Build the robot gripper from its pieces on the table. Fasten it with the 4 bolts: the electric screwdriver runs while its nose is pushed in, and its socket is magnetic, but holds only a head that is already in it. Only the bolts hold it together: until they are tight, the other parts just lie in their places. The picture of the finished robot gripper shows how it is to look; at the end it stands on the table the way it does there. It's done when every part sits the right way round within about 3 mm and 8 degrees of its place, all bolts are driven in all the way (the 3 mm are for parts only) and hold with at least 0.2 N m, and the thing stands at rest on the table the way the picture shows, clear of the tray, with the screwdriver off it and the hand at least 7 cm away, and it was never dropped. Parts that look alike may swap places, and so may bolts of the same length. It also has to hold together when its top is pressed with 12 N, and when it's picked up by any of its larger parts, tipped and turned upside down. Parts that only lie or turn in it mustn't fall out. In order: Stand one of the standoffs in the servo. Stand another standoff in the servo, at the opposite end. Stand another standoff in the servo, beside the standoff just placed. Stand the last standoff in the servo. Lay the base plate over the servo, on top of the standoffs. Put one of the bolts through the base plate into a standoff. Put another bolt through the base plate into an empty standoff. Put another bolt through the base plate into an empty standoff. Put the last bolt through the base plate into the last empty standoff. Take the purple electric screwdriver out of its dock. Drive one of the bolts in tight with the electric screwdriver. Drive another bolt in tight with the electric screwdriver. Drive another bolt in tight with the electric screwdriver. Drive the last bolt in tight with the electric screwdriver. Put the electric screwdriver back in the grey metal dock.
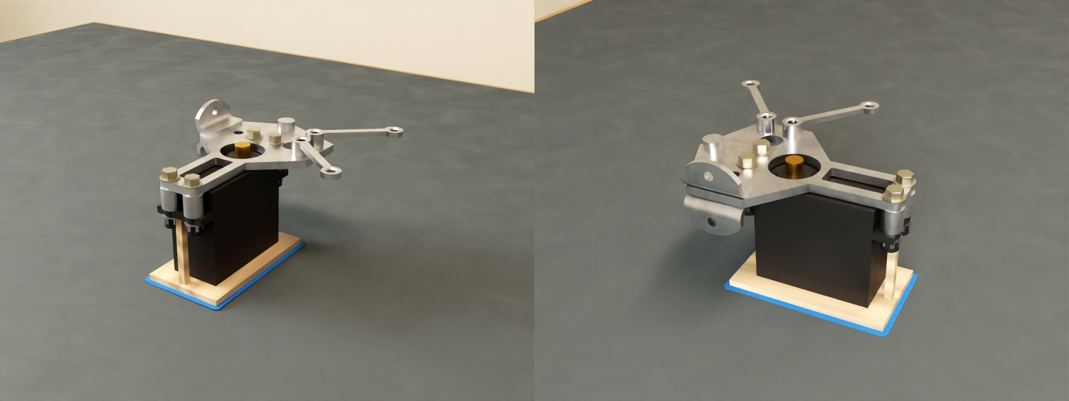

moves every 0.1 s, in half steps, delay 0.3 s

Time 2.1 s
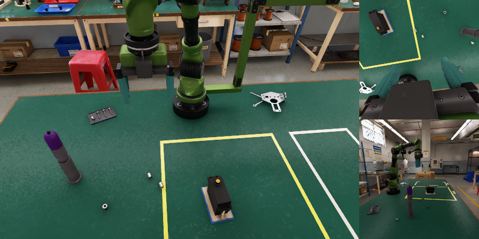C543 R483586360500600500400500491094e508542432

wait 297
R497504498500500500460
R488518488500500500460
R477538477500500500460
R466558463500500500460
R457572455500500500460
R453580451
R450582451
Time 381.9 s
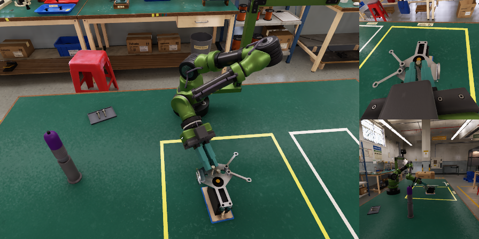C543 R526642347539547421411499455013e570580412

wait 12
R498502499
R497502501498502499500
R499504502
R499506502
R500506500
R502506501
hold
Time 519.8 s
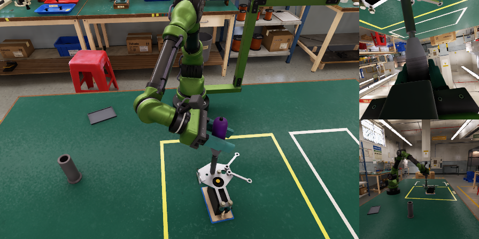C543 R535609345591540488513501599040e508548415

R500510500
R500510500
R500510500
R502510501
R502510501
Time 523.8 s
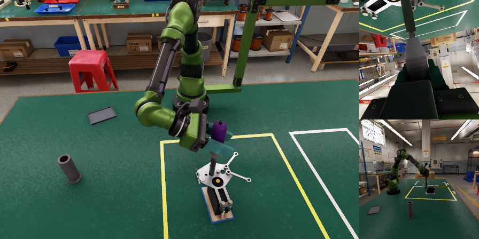C543 R535612345591541488513500599040e506549415

hold
hold
hold
hold
hold
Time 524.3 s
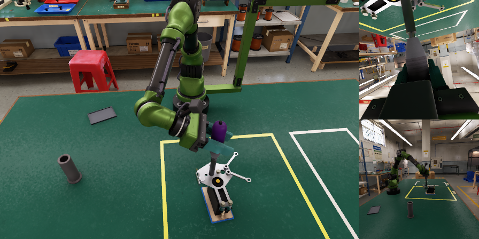C543 R535612345591541488513500599040e506549415

hold
hold
hold
hold
R502510501
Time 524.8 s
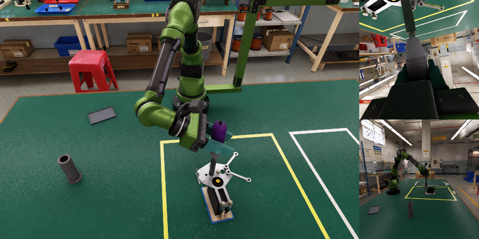C543 R535612345591541488513500599040e506549415

R502486501
R503462502
R514458504
R523468505
R526492504
R520508505
R511510504
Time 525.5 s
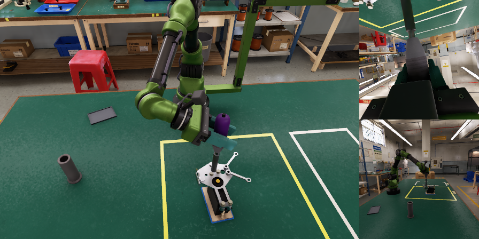C543 R537606346591541488513500599040e507547417

hold
hold
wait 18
R498502499
R498506496
R498506496
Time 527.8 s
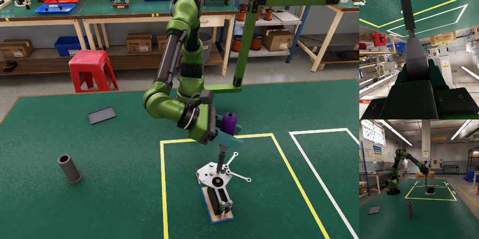C543 R541607347591540488512500599040e509547419

R498506499
R500506500
R500506500
R500508500
R500510500
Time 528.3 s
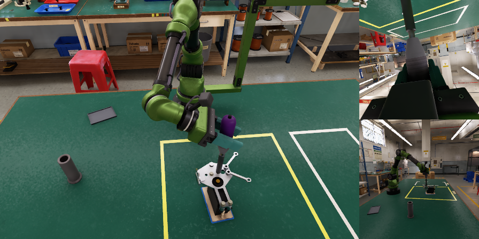C543 R540608346591540488513500599040e508547418

hold
R501508503
R501510503
R502510501
hold
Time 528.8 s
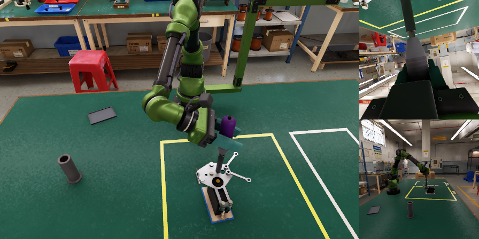C543 R540609346590541488513501599040e508547418

R500512500
R500508500
R500508500
R500510500
hold
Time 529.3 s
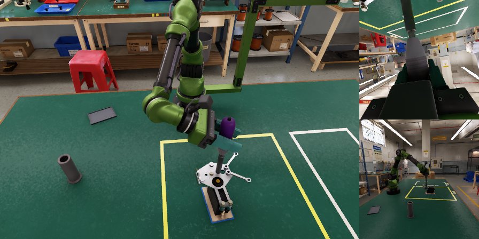C543 R540610346591540488513500599040e508547417

R500510500
R502510501
R502510501
R500510500
R500510500
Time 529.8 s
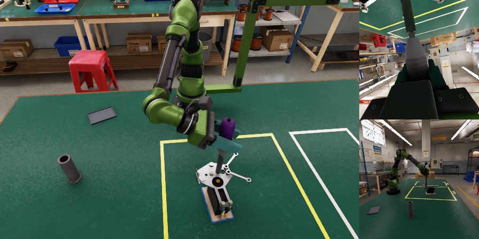C543 R540611346591540488513500599040e508548417

hold
R502510501
R502512501
hold
hold
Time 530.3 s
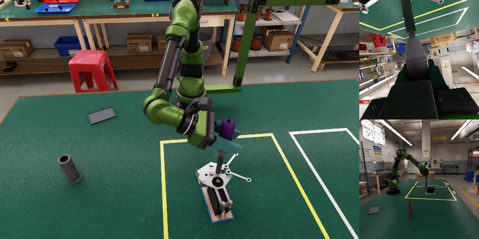C543 R540611346591541488513500599040e508548416

hold
hold
R499510502
hold
R500512500
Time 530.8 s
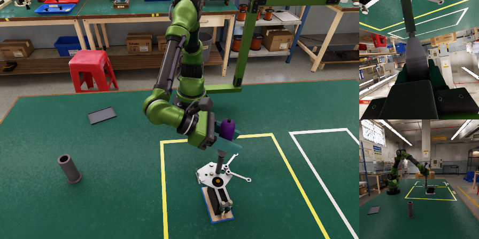C543 R540611346591541488513500599040e508548416

hold
hold
hold
hold
R502512501
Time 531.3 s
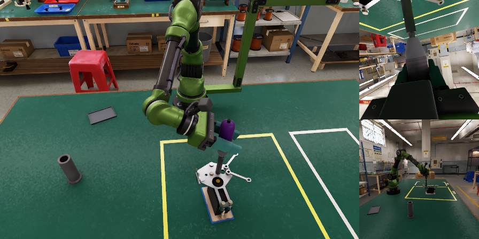C543 R540612346591540488513500599040e508548416

hold
hold
hold
hold
R500512500
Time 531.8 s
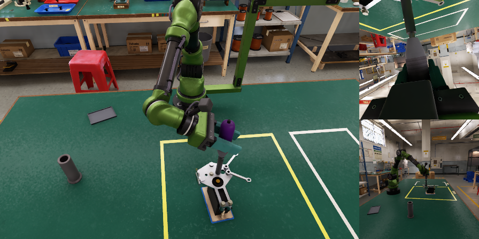C543 R540612346591541488513500599040e508548416

hold
R500510500
hold
hold
hold
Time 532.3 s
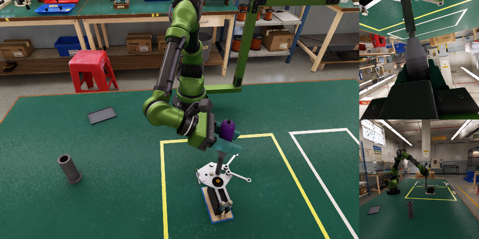C543 R540612346591541489512500599040e508548416

hold
Re491502499
hold
hold
hold
hold
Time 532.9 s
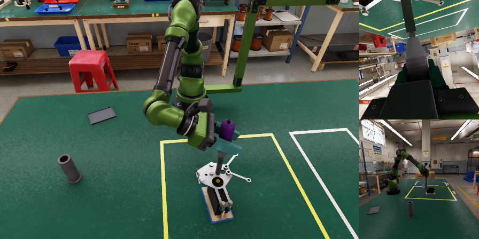C543 R540612346591541488513500599040e507548416

hold
hold
hold
hold
hold
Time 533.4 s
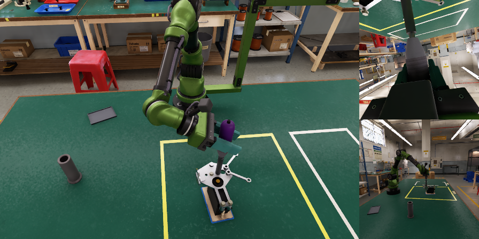C543 R540612346591540488513500599040e507548416

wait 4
R500498500
R500470500
R503454490
R506456471
R510472452
R512476433
R515482420
R518496420
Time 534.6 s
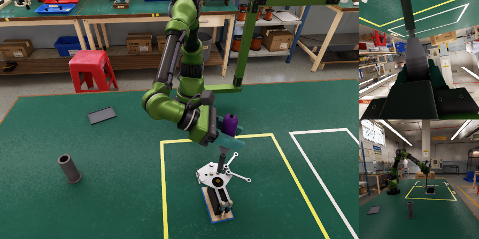C543 R541605344591541488512500599040e508547417

R518514431
R509526454
R503526476
hold
R501502498
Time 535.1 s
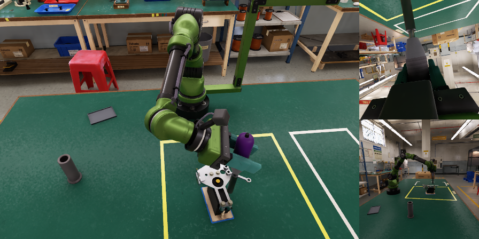C543 R545603325591541489512500599040e508556404

hold
hold
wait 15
R498502499
R496506500
R494510499
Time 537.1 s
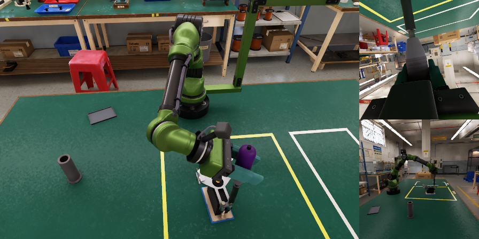C543 R546607322591540488513500599040e508559401

R497510498
R500510500
R500508500
R500508500
R500512500
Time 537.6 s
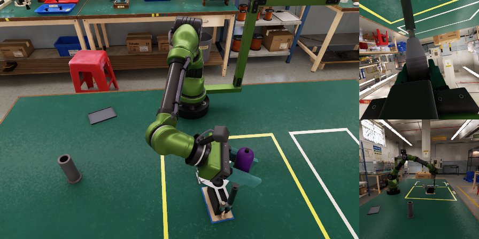C543 R545609322591540488513500599040e507560400

R500514500
R500514500
R500514500
R499516502
R499516502
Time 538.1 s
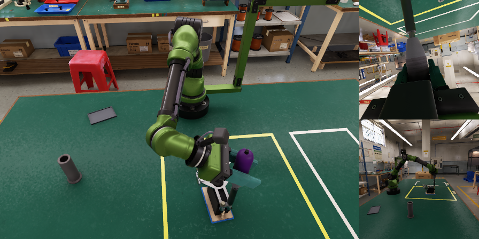C543 R545610322591540488513500599040e507560400

hold
R498518499
hold
R500518500
hold
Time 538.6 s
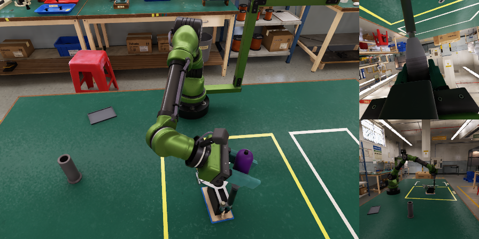C543 R545611322591540488513500599040e507560400

R500518500
hold
R499518502
R499518502
hold
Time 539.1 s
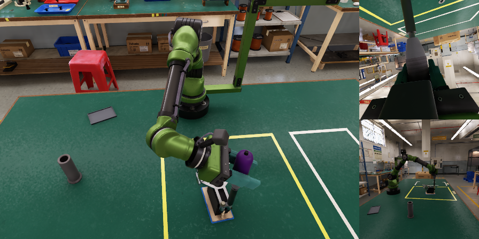C543 R545611322591540488513500599040e507560399

R500518500
R500520500
hold
hold
hold
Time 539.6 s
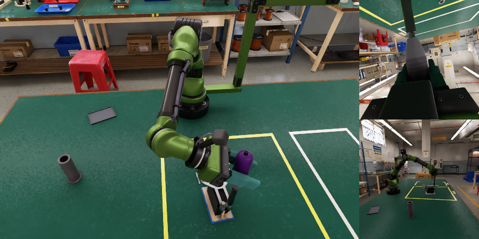C543 R545611322591540488513500599040e507560399

hold
hold
hold
R499518502
hold
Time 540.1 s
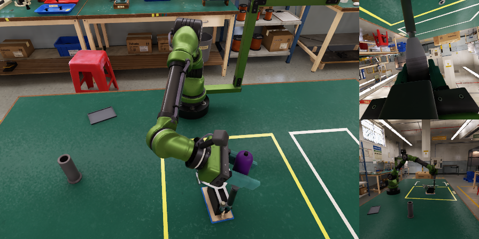C543 R545612322591540488513500599040e507560399

R500518500
R500518500
hold
R499518502
hold
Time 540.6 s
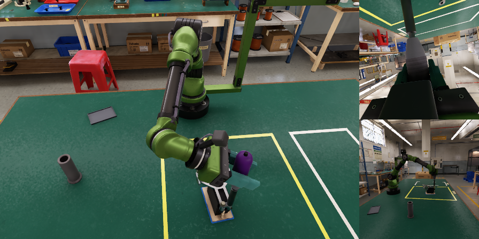C543 R545612322591540488513500599040e507560399

R498520499
hold
R498518499
hold
hold
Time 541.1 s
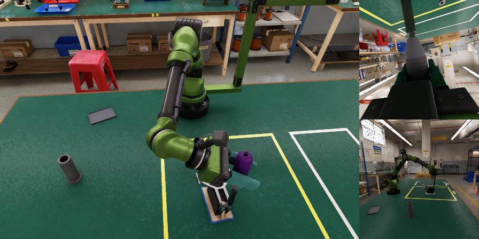C543 R545612322591540488513500599040e507560399

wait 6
Re479504499
hold
R497518501
hold
hold
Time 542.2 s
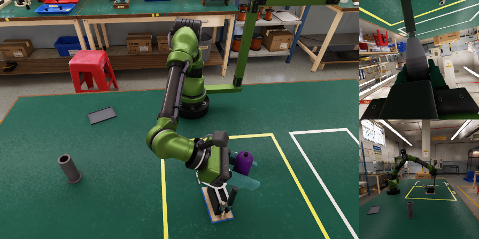C543 R545612322591540488513500599040e505560399

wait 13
R500498500
R500468500
R492456498
R481462496
R479488497
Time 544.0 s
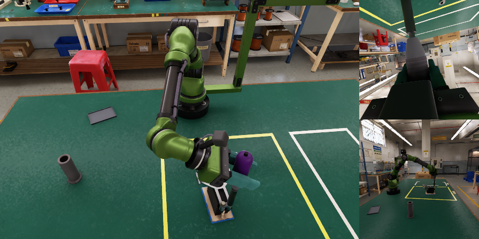C543 R545611322591540489512500599040e505560400

R480506498
R488510497
hold
R500500500
hold
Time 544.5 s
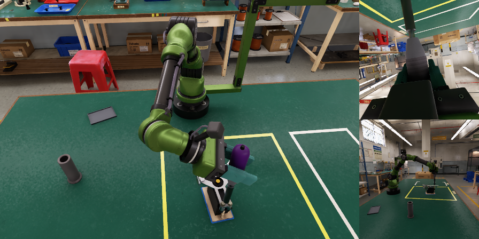C543 R541607321591540488513500599040e503560400

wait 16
R500500500
R497506501
R496510500
R496508500
R497506501
R499510502
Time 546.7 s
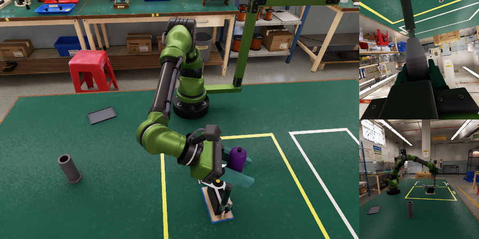C543 R541608321591540488513500599040e503561400

R500512500
R500512500
R500512500
R500514500
hold
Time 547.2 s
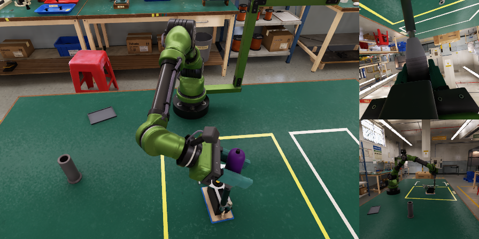C543 R540609321591540488513501599040e503561399

R500514500
hold
R500510500
hold
R500512500
